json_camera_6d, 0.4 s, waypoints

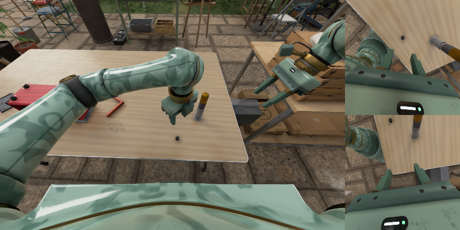R 325 -64 415, -38 55 74, 2 -80 60, 60. L 23 9 435, 0 54 84, 78 -53 34, 46. Base. Head 0 57. Camera 588, 0 -54 -84
{"right": {"position": [0.325, -0.064, 0.415], "rotation": [-0.926, -0.239, -0.294, 0.016, -0.800, 0.600], "gripper": 0.060}, "left": {"position": [0.023, 0.009, 0.435], "rotation": [-0.630, -0.654, 0.420, 0.777, -0.528, 0.343], "gripper": 0.046}, "base": [0.000, 0.000, 0.000], "head": [0.000, 0.996]}

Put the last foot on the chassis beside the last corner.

{"right": {"position": [0.324, -0.064, 0.415], "rotation": [-0.926, -0.239, -0.293, 0.016, -0.800, 0.600], "gripper": 0.060}, "left": {"position": [0.022, 0.009, 0.435], "rotation": [-0.630, -0.653, 0.420, 0.777, -0.529, 0.342], "gripper": 0.046}, "base": [-0.002, -0.017, 0.000], "head": [0.001, 0.996]}
